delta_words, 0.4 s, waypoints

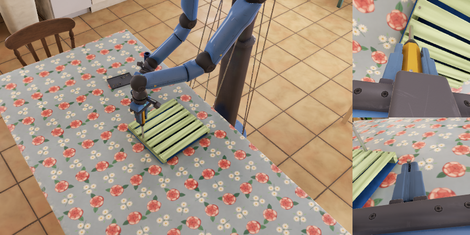R -199 1324 1394, -40 18 -90, -91 0 40, 2. L -133 1235 1121, 0 100 0, 60 0 80, 29. Base. Camera 1414, 2 74 68, 100 -2 0

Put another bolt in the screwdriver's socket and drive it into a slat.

R near 1 tipaway 0 close 2 L up 11 tipaway 0 close 28 B500500500
